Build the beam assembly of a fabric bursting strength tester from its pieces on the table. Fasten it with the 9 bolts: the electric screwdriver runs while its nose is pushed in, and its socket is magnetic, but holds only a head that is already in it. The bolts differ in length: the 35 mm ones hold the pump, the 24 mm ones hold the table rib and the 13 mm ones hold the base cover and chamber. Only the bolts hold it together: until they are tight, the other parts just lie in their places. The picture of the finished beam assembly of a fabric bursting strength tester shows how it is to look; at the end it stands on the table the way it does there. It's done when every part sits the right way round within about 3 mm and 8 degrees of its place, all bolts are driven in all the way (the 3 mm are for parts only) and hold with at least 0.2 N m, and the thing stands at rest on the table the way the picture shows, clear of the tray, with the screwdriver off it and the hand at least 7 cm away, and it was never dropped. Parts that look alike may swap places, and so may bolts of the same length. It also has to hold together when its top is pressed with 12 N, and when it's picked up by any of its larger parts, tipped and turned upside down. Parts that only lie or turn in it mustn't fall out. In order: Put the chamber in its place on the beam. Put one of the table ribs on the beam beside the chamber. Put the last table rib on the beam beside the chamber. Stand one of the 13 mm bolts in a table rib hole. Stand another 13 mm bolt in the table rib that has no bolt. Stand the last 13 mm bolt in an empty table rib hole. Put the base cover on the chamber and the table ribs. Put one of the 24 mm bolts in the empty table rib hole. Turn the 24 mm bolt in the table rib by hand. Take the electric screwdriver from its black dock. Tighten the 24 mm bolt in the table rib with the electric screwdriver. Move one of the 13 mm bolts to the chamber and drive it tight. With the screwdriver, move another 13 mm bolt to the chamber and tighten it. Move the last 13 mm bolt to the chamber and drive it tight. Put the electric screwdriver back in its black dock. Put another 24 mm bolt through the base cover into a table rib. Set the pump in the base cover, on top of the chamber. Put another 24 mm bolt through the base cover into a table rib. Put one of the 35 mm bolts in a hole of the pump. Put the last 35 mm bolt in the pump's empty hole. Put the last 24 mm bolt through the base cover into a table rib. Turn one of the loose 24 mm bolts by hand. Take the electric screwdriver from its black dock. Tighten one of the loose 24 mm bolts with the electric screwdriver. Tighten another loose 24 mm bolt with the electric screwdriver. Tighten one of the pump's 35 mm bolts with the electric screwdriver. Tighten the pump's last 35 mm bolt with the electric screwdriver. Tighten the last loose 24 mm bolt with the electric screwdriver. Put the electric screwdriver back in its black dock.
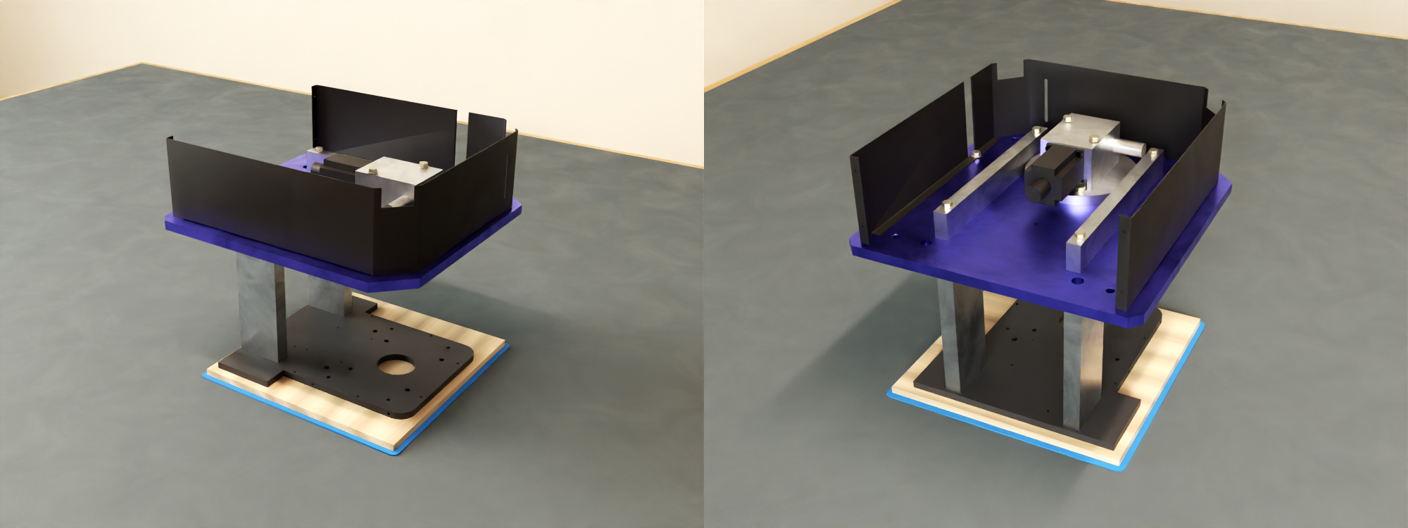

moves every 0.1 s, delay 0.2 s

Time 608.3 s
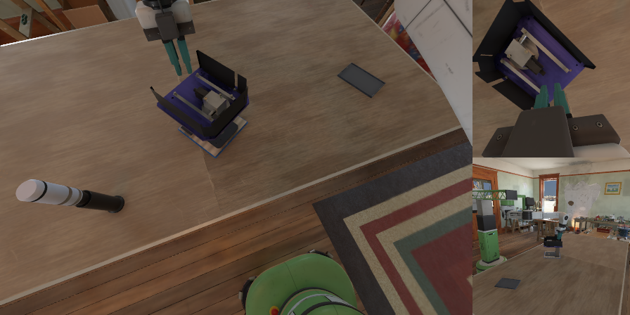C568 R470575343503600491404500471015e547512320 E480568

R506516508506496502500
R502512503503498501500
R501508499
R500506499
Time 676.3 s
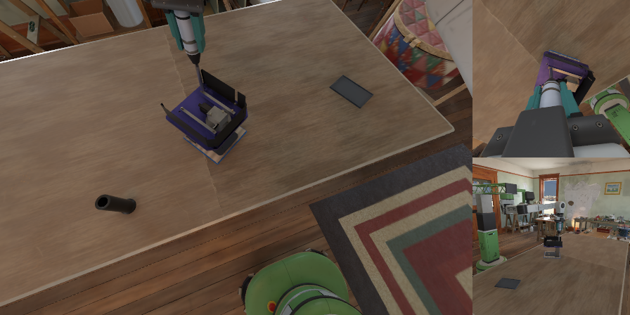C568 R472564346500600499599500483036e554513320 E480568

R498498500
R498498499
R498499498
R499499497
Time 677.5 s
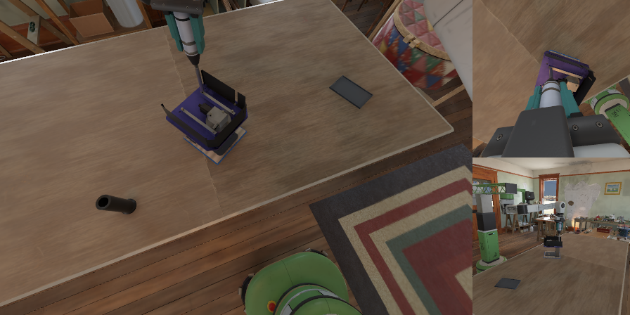C568 R472564346500600500599500483036e554513320 E480568

R500503500
R500503500
hold
hold
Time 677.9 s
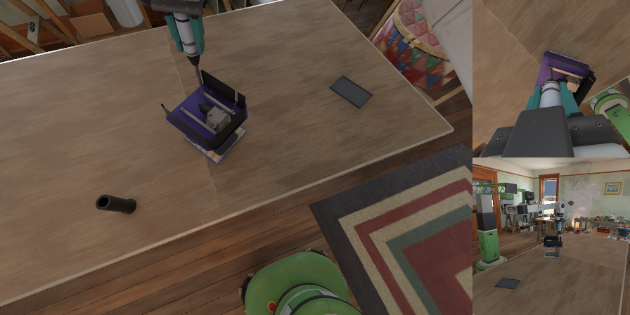C568 R472564346500600499599500483036e554514320 E480568

hold
hold
hold
R501502500
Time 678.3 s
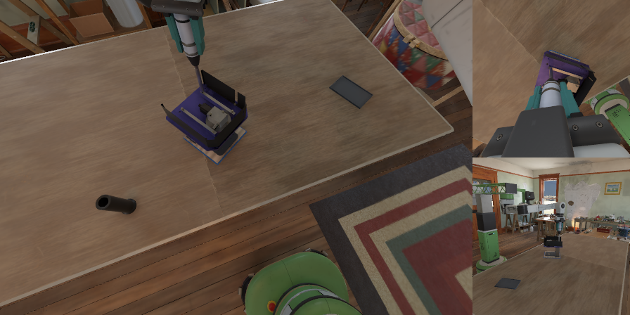C568 R472565346500600499599500483036e554514320 E480568

hold
R501503500
hold
R500502500
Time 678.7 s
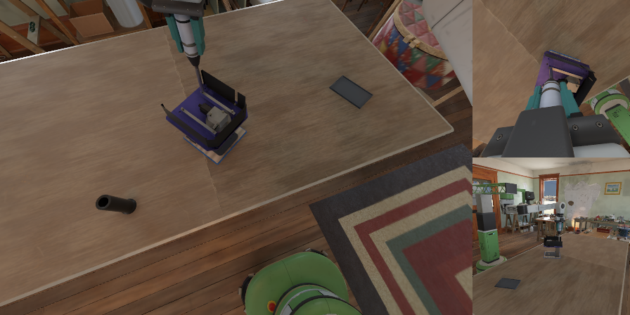C568 R472565346500600499599500483036e554514320 E480568

hold
hold
hold
hold
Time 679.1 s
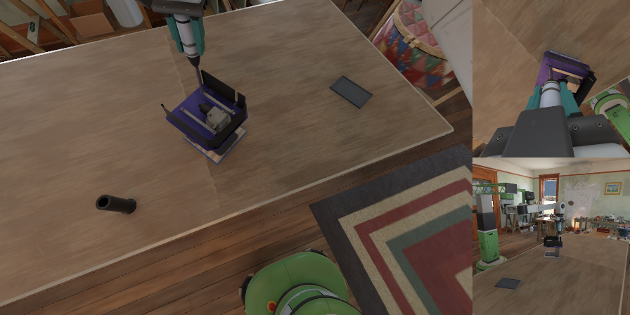C568 R472565346500600499599500483036e554514320 E480568

hold
hold
R500503500
hold
R501503500
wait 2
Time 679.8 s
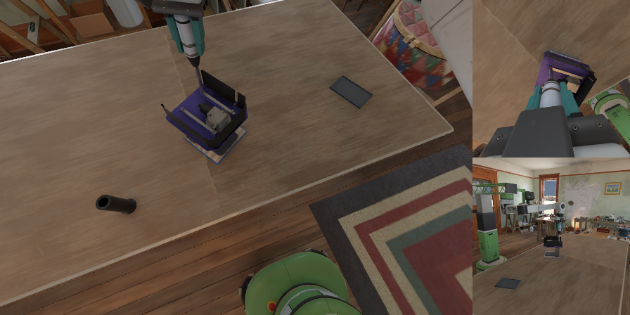C568 R472565346500600499599500483036e554514320 E480568

R500503500
hold
hold
hold
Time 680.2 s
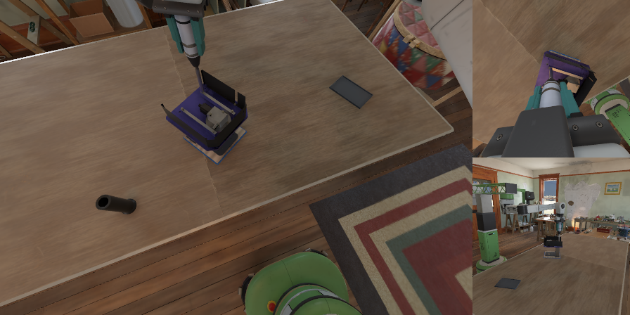C568 R472565346500600499599500483036e554514320 E480568

hold
hold
hold
hold
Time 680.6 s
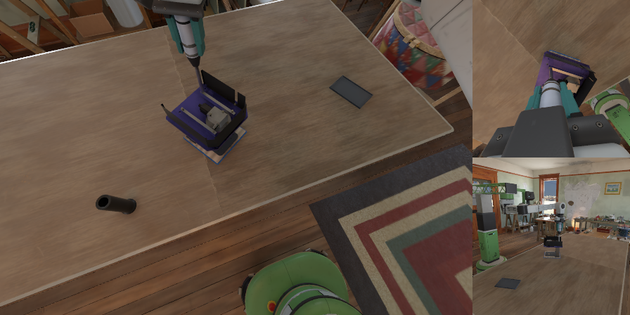C568 R472565346500600499599500483036e554514320 E480568

R501503500
hold
R500503500
R500503500
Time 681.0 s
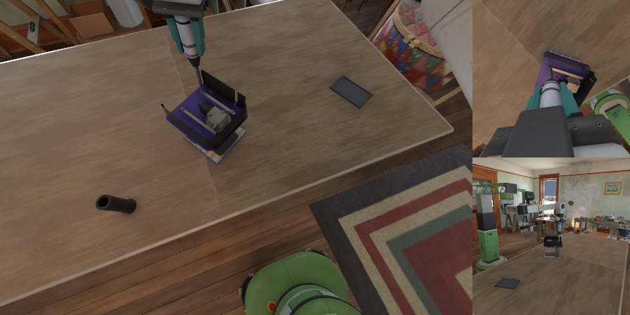C568 R472565346500600499599500483036e554514320 E480568

R500504500
hold
hold
hold
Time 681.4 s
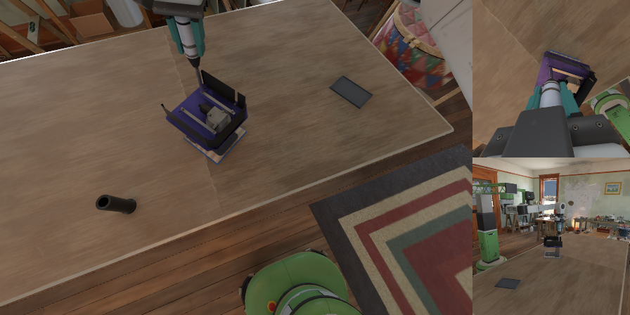C568 R472566346500600499599500483036e554515320 E480568

hold
R501504500
hold
hold
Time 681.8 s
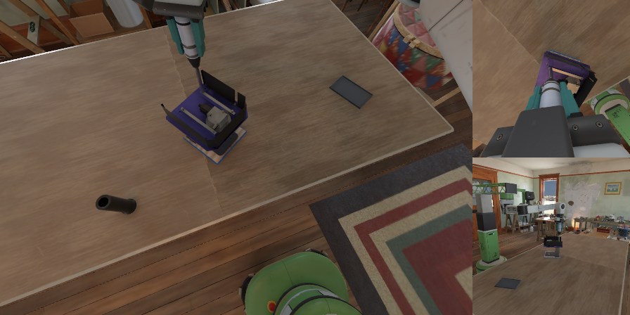C568 R472566346500600499599500483036e554515320 E480568

R500503500
hold
hold
R500503500
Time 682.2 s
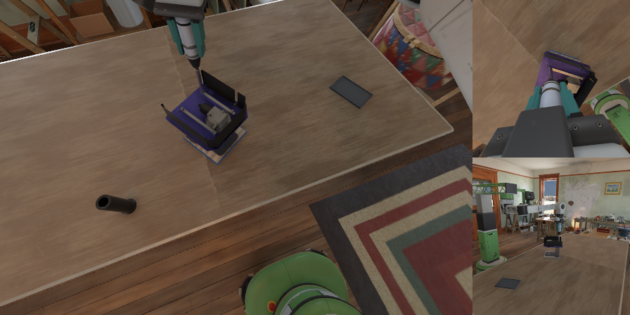C568 R472566346500600499599500483036e554515320 E480568

R500504500
hold
hold
hold
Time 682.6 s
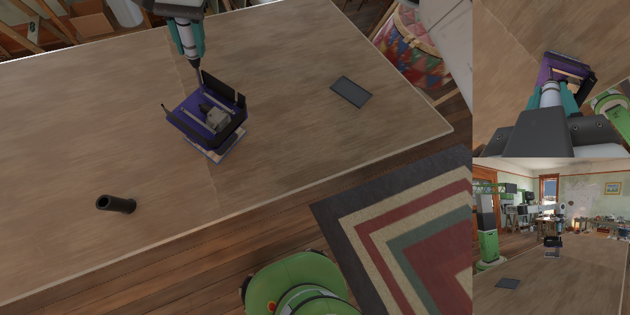C568 R472566346500600499599500483036e554515320 E480568

hold
hold
hold
hold
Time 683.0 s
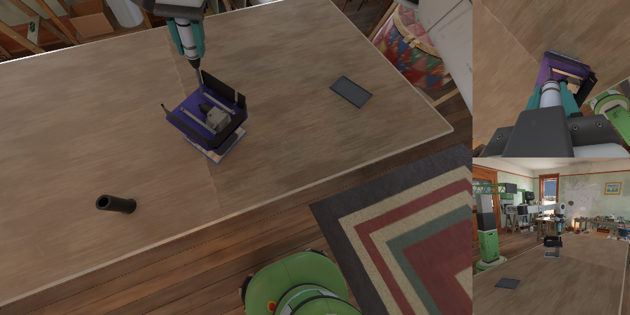C568 R472566346500600499599500483036e554515320 E480568

hold
R500500500
R501496500
R499488497
R494478493e495486499
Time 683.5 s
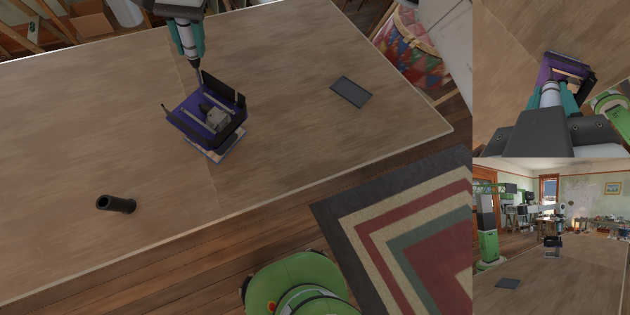C568 R472566346500600499599500483036e554514320 E480568

R485474482
R477480471
R475491466
R477502470e483499499
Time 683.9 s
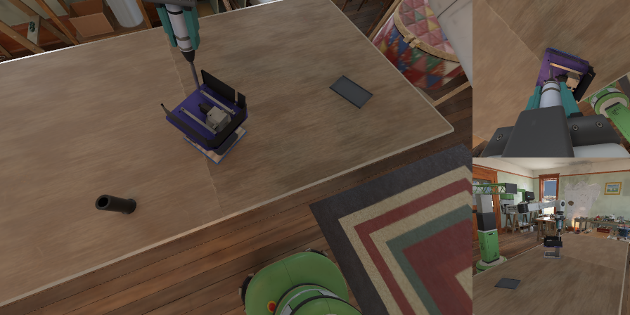C568 R466557339500600499599500483036e550509320 E480568

R484510480
R492511490
R498508496
R499505499
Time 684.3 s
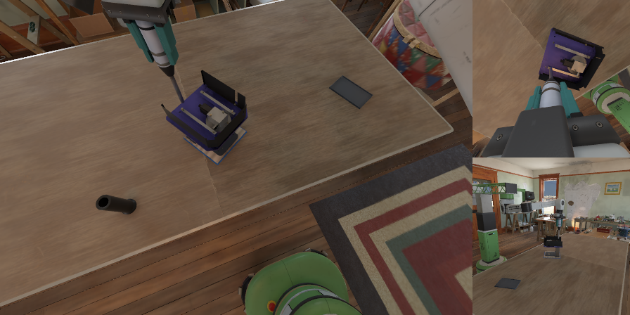C568 R459561330500600500599500483036e544511319 E480568

R499503500
hold
hold
hold
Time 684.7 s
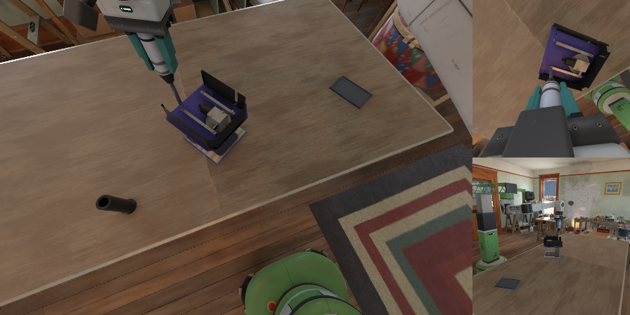C568 R459563329500600499599500483036e544512319 E480568

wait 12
R501500500
R501502500
R501502501
R500501501
hold
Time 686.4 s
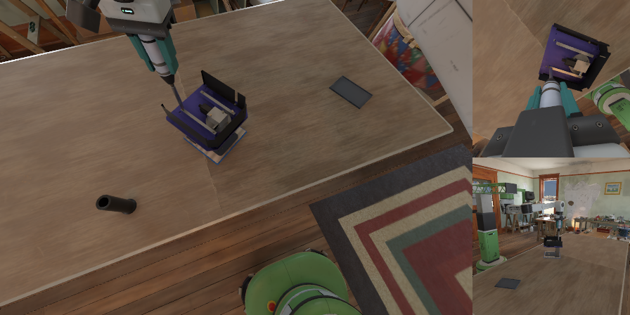C568 R459564330500600499599500483036e545513319 E480568

R499500501
hold
R499500500
R499500498
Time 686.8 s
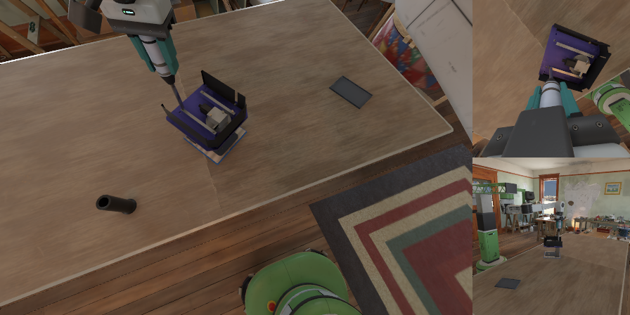C568 R459564330500600499599500483036e544513319 E480568

hold
R500500498
R501500498
R502500498
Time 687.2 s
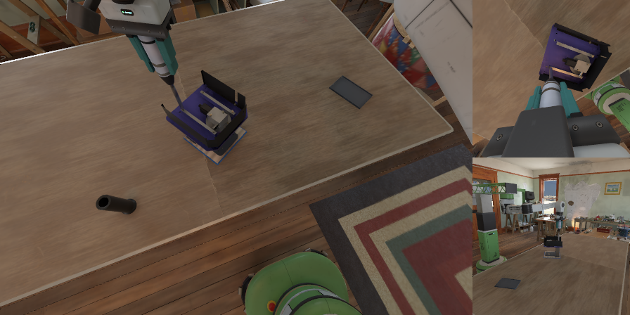C568 R459564330500600499599500483036e544513319 E480568

R503500500
hold
R502499501
R501499501
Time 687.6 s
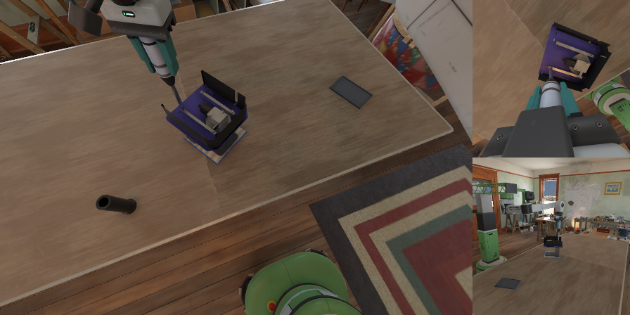C568 R459564329499600500599501483036e545513320 E480568

R500499502
R499499502
R499499501
R499499500
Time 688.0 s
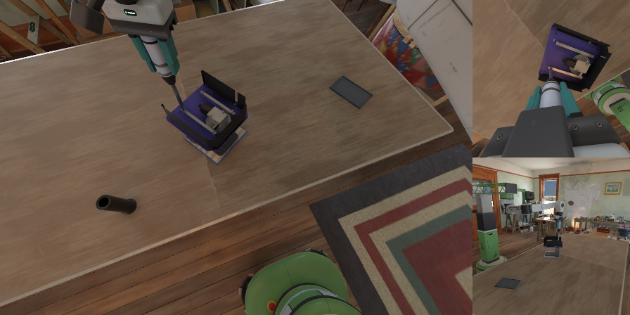C568 R459564330499600499599500483036e545513320 E480568

R498499499
R498498498
R499498498
R500498498
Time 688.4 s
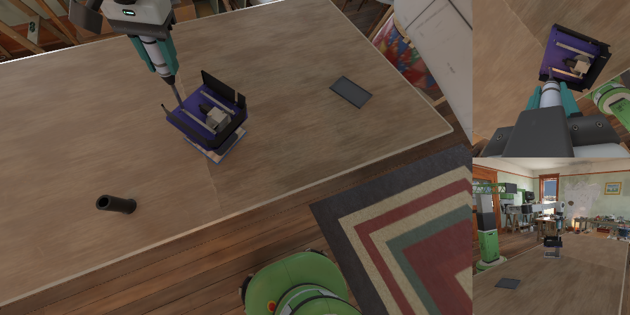C568 R459564330500600499599500483036e544513319 E480568

R501499498
R502499500
hold
R500500501
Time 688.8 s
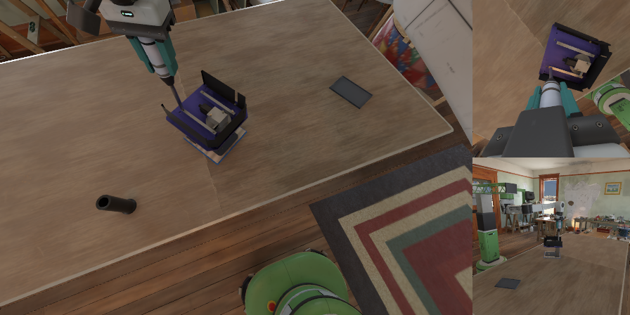C568 R459564329500600499599500483036e544513319 E480568

R500501501e500497500
hold
R501502501
R501503500
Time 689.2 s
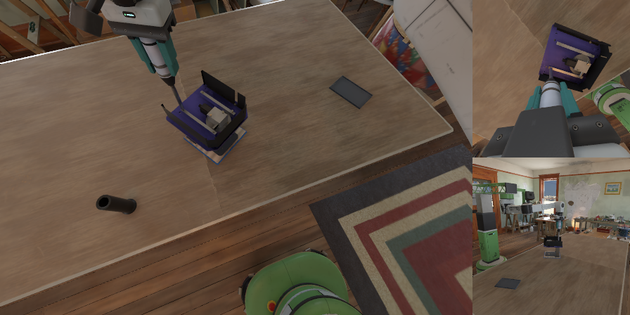C568 R459565330500600499599500483036e544513320 E480568

R501503500
hold
hold
R501503500
